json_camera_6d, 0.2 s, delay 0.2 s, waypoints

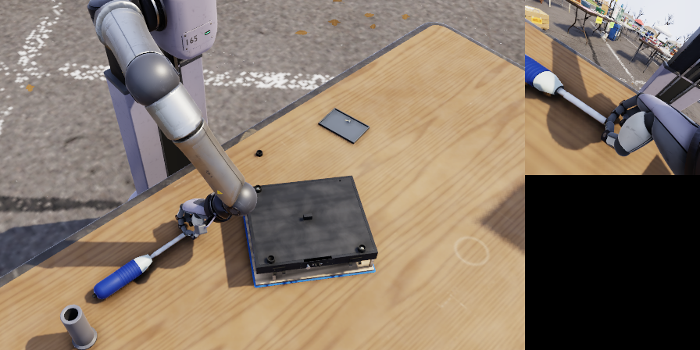R -169 131 1211, -29 78 55, -66 -58 48, 0, tips 14 33 90, 17 43 92, 6 37 55, -9 35 50. Base. Camera 1788, 1 -64 -77
{"arm": {"position": [-0.169, 0.131, 1.211], "rotation": [-0.693, 0.221, -0.686, -0.660, -0.579, 0.479], "gripper": 0.000, "thumb": [0.014, 0.033, 0.090], "index": [0.017, 0.043, 0.092], "middle": [0.006, 0.037, 0.055], "ring": [-0.009, 0.035, 0.050]}, "base": [0.000, 0.000, 0.000]}

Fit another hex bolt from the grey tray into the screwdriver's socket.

{"arm": {"position": [-0.169, 0.132, 1.211], "rotation": [-0.690, 0.222, -0.689, -0.660, -0.585, 0.472], "gripper": 0.000, "thumb": [0.015, 0.036, 0.089], "index": [0.017, 0.040, 0.090], "middle": [0.006, 0.037, 0.055], "ring": [-0.009, 0.035, 0.050]}, "base": [0.000, 0.000, 0.000]}
